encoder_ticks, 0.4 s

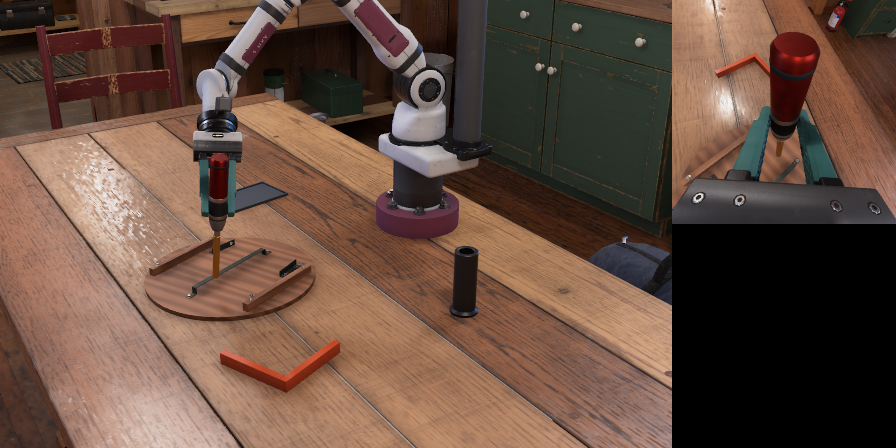R joints 8 33 105 55 60 32, 479 110 942, 34 69 -63, 93 -36 10, 30. Camera 964 1347 1509, -45 -79 -41, -86 50 -2
2142,2427,3238,2676,2727,2409,30

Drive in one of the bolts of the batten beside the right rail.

2118,2496,3162,2572,2914,2348,0
